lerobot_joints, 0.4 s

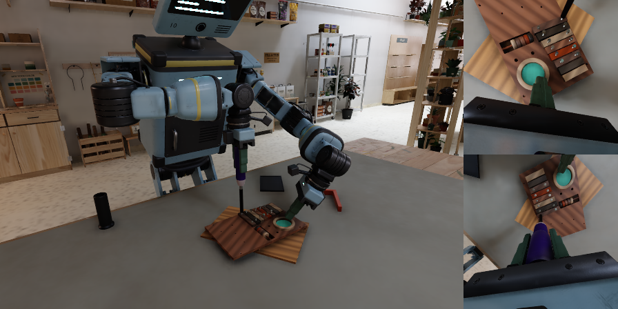R joints 105 19 -90 105 -96 89 7, 421 -29 193, 1 0 -100, 98 -19 1, 35. L joints 79 12 -63 50 86 -89 -101, 533 72 44, -34 -41 -84, -76 64 0, 0. Torso joints 456. Base. Camera 1022 -445 472, -80 51 -31, 55 83 -3
{"right_j1.pos": 105.2, "right_j2.pos": 19.3, "right_j3.pos": -89.9, "right_j4.pos": 105.5, "right_j5.pos": -95.9, "right_j6.pos": 89.4, "right_j7.pos": 7.1, "right_grip.pos": 31, "left_j1.pos": 78.6, "left_j2.pos": 12.3, "left_j3.pos": -62.6, "left_j4.pos": 49.7, "left_j5.pos": 86.3, "left_j6.pos": -88.8, "left_j7.pos": -100.6, "left_grip.pos": 0, "t1.pos": 456.5, "forward.pos": 0.0, "left.pos": 0.0, "turn_left.pos": 0.0}

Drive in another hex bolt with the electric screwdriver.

{"right_j1.pos": 105.2, "right_j2.pos": 19.3, "right_j3.pos": -89.7, "right_j4.pos": 105.3, "right_j5.pos": -95.7, "right_j6.pos": 89.5, "right_j7.pos": 6.9, "right_grip.pos": 18, "left_j1.pos": 78.2, "left_j2.pos": 12.1, "left_j3.pos": -63.0, "left_j4.pos": 49.0, "left_j5.pos": 85.8, "left_j6.pos": -88.3, "left_j7.pos": -100.9, "left_grip.pos": 0, "t1.pos": 456.0, "forward.pos": -0.1, "left.pos": -0.1, "turn_left.pos": 0.0}
